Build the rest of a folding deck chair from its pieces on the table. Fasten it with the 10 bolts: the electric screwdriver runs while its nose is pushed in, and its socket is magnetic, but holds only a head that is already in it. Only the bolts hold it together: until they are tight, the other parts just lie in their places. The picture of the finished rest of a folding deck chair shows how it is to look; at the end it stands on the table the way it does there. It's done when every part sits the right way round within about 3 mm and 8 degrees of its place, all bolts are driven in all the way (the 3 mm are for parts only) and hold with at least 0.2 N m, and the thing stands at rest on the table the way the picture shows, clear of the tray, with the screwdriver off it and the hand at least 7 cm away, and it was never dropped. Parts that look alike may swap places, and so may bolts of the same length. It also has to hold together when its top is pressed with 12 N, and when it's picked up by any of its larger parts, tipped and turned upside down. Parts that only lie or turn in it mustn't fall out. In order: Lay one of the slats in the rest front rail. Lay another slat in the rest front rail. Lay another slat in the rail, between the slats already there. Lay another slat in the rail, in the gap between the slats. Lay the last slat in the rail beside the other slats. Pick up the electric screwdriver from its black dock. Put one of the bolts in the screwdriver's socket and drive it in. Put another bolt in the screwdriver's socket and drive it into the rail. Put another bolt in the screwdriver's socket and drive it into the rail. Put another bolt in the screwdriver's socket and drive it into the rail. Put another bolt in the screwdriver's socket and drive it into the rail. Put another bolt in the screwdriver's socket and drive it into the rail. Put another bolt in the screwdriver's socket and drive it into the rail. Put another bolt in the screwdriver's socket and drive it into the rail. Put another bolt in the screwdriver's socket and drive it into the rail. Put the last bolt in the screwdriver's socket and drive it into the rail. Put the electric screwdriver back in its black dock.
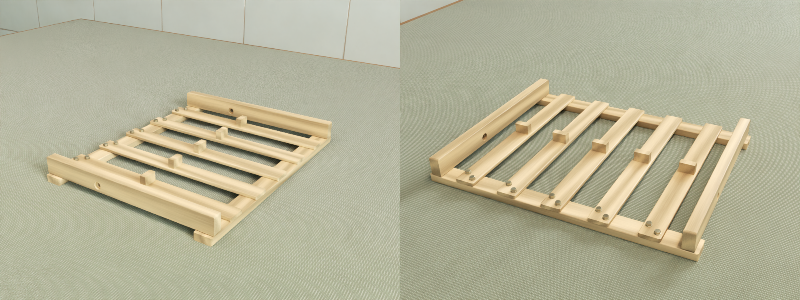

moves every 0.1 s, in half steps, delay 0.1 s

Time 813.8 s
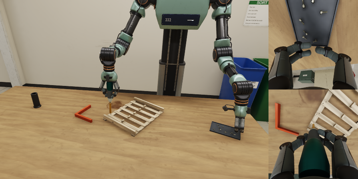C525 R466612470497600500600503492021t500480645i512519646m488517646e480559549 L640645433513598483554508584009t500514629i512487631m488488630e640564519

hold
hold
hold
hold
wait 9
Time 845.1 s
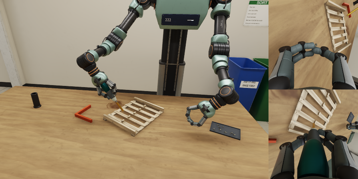C525 R468611466553585494584447493021t500480645i512519646m488517646e468550542 L572633436431571511455446571000t500505628i512495629m488495629e625555502

R596478466499500494500
R596478468497500494500
R596476468497500494500
R594476469499500494500
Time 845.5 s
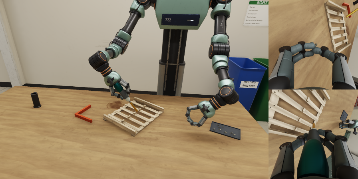C525 R490607458557582493582443494021t500480645i512519646m488517646e477555539 L572633436431571511455446571000t500505628i512495629m488495629e625555502

R596476468499500494500
R594476469499500494500
R596476468
R598474468497500494500
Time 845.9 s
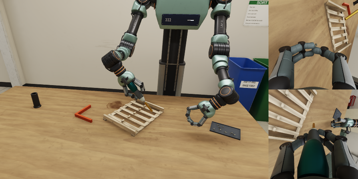C525 R509603450560580493579439494021t500480645i512519646m488517646e489559534 L572633436431571511455446571000t500505628i512495629m488495629e625555502

R594476471
R597476472499500494500
R587478474499500494500
R575480476
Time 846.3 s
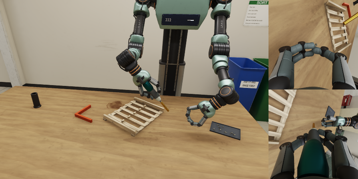C525 R529599444563577492577437495021t500480645i512519646m488517646e503561528 L573633436431571511455446571000t500505628i512495629m488495629e625555502

R556484481
R537488490500500498500
R520492497
hold
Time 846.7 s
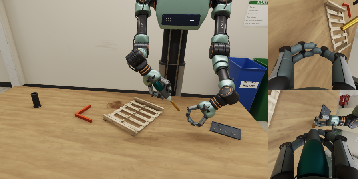C525 R540596440564576492576435495021t500480645i512519646m488517646e512560524 L573633436431571511456446571000t500505628i512495629m488495629e625555502

hold
hold
hold
R500496502
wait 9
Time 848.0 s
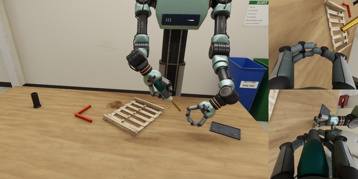C525 R540596440564576492576435495021t500480645i512519646m488517646e513559524 L573633436431571511455446571000t500505628i512495629m488495629e625555502

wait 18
R500498502498498500500
R506502501490490502500 L499496504
R514508498480480503500 L497494505
R523514494470466505500 L497492505
R527518494462458506500 L496492503
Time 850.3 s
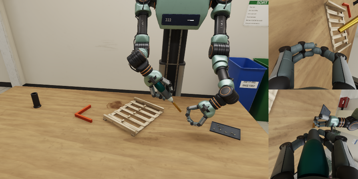C525 R541597439564576491577436505021t500480645i512519646m488517646e514560524 L572633437431571511455446571000t500505628i512495629m488495629e625556502

R527520494464458506500 L496492503
R524520496470468505500 L494490503
R516512497482482503500
R510506500 L496492503
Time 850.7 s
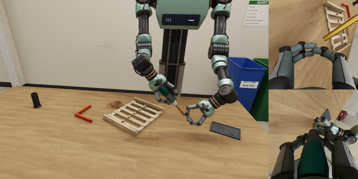C525 R547602437564576491573444540021t500480645i512519646m488517646e517559523 L571632437431571511455446571000t500505628i512495629m488495629e624556503

R504498501498498500500
hold
hold
hold
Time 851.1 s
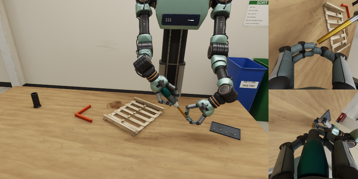C525 R548603437564576491571445544021t500480645i512519646m488517646e518559523 L571631437431571511456446571000t500505628i512495629m488495629e624556504

hold
hold
hold
hold
hold
L501498504
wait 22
L500496500497492509500
L500494498496484515500
R501496504 L500492500496484513500
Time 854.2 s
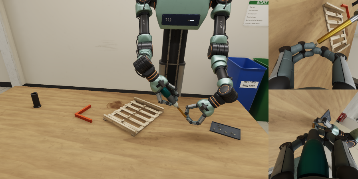C525 R548603437564576491571445544021t500480645i512519646m488517646e518559523 L571631436429570509455445571000t500505628i512495629m488495629e624557504

L498490500497492507500
L496492503
L496492501
L494492501
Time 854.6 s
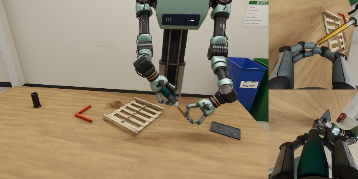C525 R548603437564576491571445544021t500480645i512519646m488517646e518559523 L570630436425566503454444568000t500505628i512495629m488495629e626559508

L496494503
hold
L499496504
L499496504
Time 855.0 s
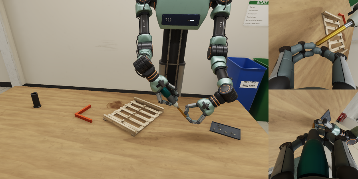C525 R548603437564576491571445544021t500480645i512519646m488517646e518559523 L570630436425566503454444568000t500505628i512495630m488495629e625559508

hold
hold
hold
hold
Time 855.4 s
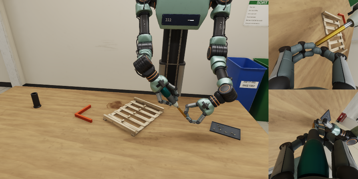C525 R548603437564576491571445544021t500480645i512519646m488517646e518559523 L570629436425566503454444568000t500505628i512495630m488495629e625559508

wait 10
Ri500481492
L498496502
L498496500
L498498500
L498498502
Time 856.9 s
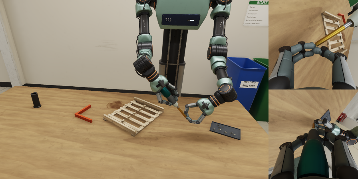C525 R548603437564576491571445544021t500480645i512519646m488517646e518559523 L569629436425566503454444568000t500505628i512495630m488495629e625559508

hold
L501494504
L503494504
L502496502i500502499
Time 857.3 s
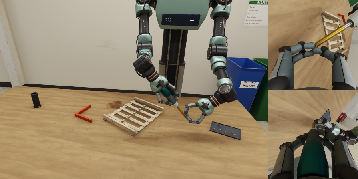C525 R548603437564576491571446544021t500480645i512519646m488517646e518559523 L569629436425566503454444568000t500505628i512495630m488495629e625559508

L500498500
hold
L498498500
L498498502
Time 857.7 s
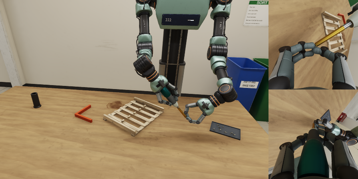C525 R548603437564576491571446544021t500480645i512519646m488517646e518559523 L569629436425566503454444568000t500505628i512495630m488495629e625559508

L499496504
hold
hold
hold
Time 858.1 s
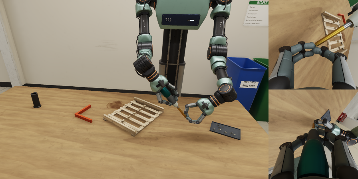C525 R548603437564576490572446544021t500480645i512519646m488517646e518559523 L569629436425566503454444568000t500505628i512495630m488495629e625559508

R500498502 L498496502
hold
hold
hold
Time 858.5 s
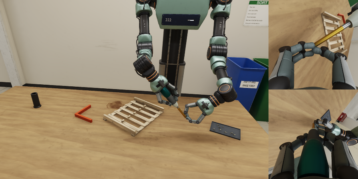C525 R548603437564576490572446544021t500480645i512519646m488516646e518559523 L569629436425566503454444568000t500505628i512495630m488495629e625559508

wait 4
L500498502
hold
hold
hold
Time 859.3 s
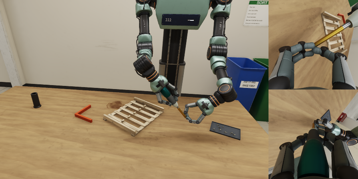C525 R548603437564576490572446544021t500480645i512519646m488516646e518559523 L569629436425566503454444568000t500505628i512495630m488495629e625559508

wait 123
Li500501499
Lt500502500i500498500m500498500
Lt500506501i500495501m500494501
Lt500508501i500493501m500493501
Lt500507501i500494501m500494501
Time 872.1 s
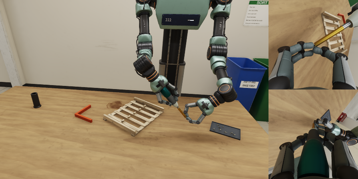C525 R548603437564576490572446544021t500480645i512519646m488516646e518559523 L569629436425566503454444568000t500507628i512493630m488493630e625559508

Lt500506501
hold
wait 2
L503496504t500499500
L507494503t500498500
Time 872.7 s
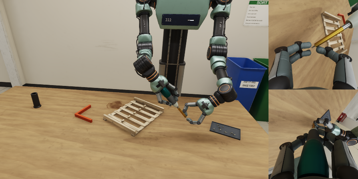C525 R548603437564576491571445544021t500480645i512519646m488517646e518559523 L569629436425566503454444568011t500516630i512487631m488488631e625559508

R498494502 L514490502502500498500
R492490503500500502500 L525486502503498493500
R485486507 L543486501504494485500
R474482512503502504500 L561494500508488476500
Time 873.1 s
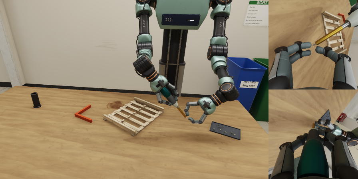C525 R548603437564576491571445544021t500480645i512519646m488517646e518559523 L571628436425567504453444568010t500514630i512487631m488488631e626560509

R457482521505506507500 L577504498512482464500
R442484530506508513500 L587512498513478453500
R426490540509510517500 L593518499513474445500
R417496548511512520500 L595522499511470442500
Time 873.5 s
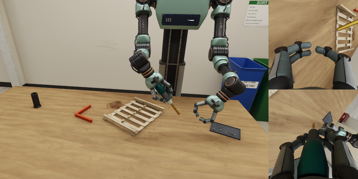C525 R541600440561579491575447541021t500480645i512519646m488517646e514560525 L585628435440580502436451559009t500514630i512487631m488488631e630562513

R413502551514514522500 L595524497509468442500
R413502551512514524500 L595524497507468442500
R411502549510516525500 L595526497503468443500
R413504549510516523500 L586524496499470445500
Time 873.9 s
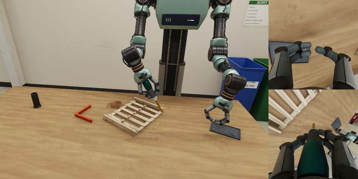C525 R522601450546589493586458528021t500480645i512519646m488517646e506563533 L608634434480598499409482537009t500514630i512487631m488488631e629562514

R413504553510516525500 L575524498499474454500
R413506553510516525500 L557520499498480464500
R415506550508516525500 L536516500498488476500
R415508550508516525500 L518510501498494486500
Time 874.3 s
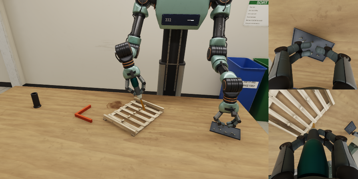C525 R503602460529595494595472515021t500480645i512519646m488517646e496564541 L624639433512599498403512519009t500514630i512487631m488488631e627561513

R415510550508518525500
R417512550506518523500 L502498502
R421512549504516524500 L500498502500500500500
R428514544504514522500
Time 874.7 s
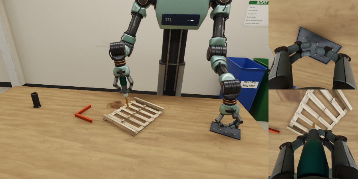C525 R485605470512599497599488502021t500480645i512519646m488517646e485562551 L626640433518598498403518517009t500514630i512487631m488488631e627561512

R443518536503512518500
R458522527502510512500
R478522516501504508500 L502498502
R491518509
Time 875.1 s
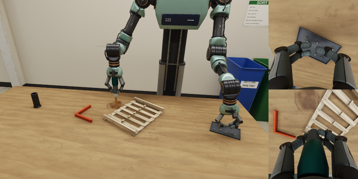C525 R472610478500600498600500493021t500480645i512519646m488517646e479560558 L626641433518598498403518516009t500514630i512487631m488488631e627561512

R503510504500500502500
R502502502
hold
hold
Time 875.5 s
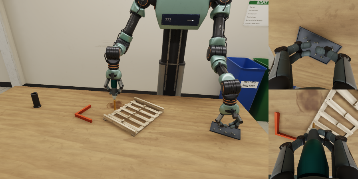C525 R471613479498600499600502492021t500480645i512519646m488517646e480560559 L626641433518598498403518517009t500514630i512487631m488488631e627561512

R502496502
hold
hold
hold
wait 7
